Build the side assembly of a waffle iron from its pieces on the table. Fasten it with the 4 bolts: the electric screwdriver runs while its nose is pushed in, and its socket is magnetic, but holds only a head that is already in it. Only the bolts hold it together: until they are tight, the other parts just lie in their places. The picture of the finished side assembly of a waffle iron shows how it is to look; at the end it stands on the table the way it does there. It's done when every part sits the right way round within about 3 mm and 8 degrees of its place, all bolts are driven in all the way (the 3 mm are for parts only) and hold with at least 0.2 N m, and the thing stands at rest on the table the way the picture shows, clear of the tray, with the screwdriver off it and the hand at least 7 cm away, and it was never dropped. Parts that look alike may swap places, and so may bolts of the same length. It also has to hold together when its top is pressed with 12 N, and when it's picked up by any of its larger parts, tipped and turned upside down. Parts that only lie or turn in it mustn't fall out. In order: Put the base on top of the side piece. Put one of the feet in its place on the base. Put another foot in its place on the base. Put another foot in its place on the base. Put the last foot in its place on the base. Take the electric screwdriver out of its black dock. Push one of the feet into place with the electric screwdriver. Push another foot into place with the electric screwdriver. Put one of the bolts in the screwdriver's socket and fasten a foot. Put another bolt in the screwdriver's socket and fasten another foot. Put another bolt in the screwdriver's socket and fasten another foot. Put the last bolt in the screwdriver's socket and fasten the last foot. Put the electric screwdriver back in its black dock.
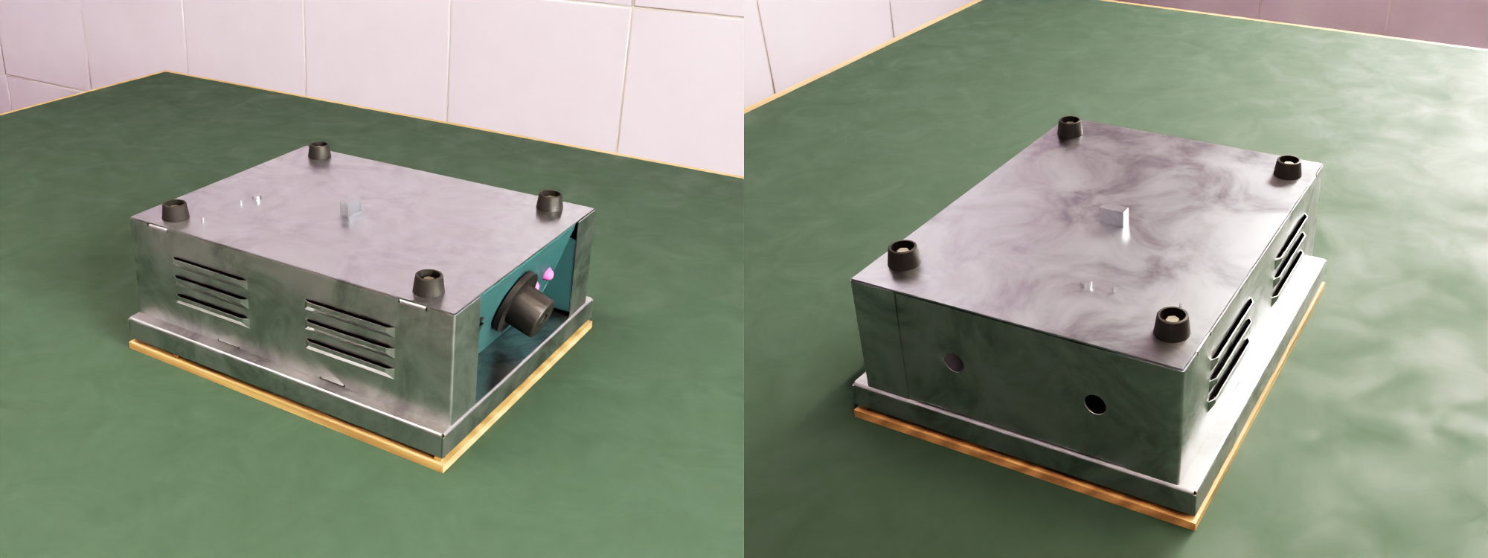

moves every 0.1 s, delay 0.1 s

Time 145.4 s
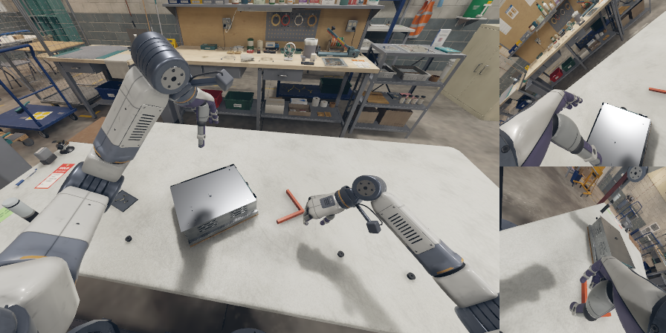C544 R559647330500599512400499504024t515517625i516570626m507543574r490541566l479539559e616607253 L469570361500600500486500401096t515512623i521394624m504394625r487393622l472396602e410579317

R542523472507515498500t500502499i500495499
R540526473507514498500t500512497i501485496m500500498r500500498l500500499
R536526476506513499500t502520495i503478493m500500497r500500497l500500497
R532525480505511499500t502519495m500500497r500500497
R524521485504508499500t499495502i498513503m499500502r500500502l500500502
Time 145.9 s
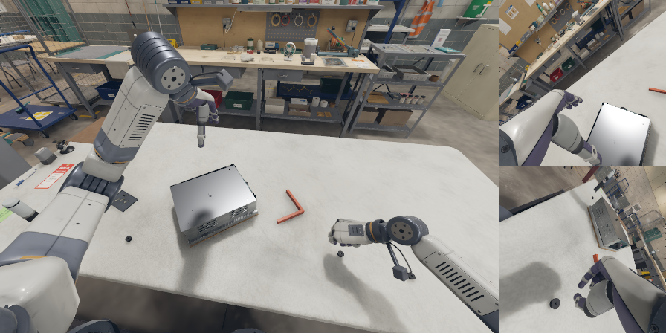C544 R578659318506597522404499526000t517537621i518549620m507543571r490541563l479539557e626601229 L469570361500600500486500401096t515512623i521394624m504394625r487393622l472396602e410579317

R516518490503505499500m500500502r500500502l500500502
R508511495m500500502r500500502
Rm500500501r500500501l500500501
hold
R500500500500501500500
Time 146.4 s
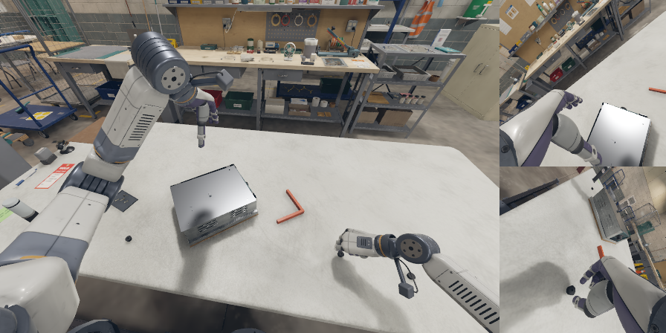C544 R582663316507597525405499531015t515526624i515568625m506543574r490540566l479539559e627599224 L469570361500600500486500401096t515512623i521394624m504394625r487393622l472396602e410579317

hold
hold
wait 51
R500501500502500499500
R500503499507500498500
R499506498513500495500
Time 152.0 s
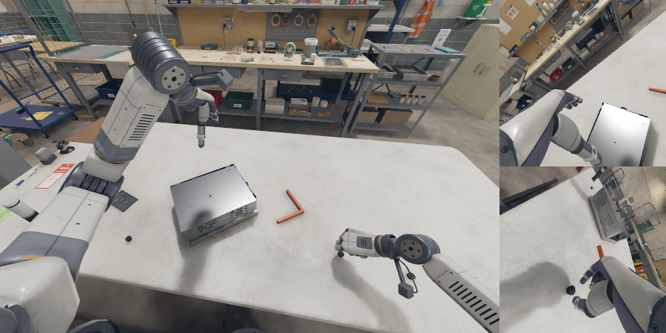C544 R582664316508596526405500532015t515525624i515568625m506543574r490541566l479539560e627599223 L469570361500600500486500401096t515512623i521394624m504394625r487393622l472396602e410579317

R499508497519500493500
R498509497523500492500
R498511497523499493500
R498511498520499494500
R500510499515500495500
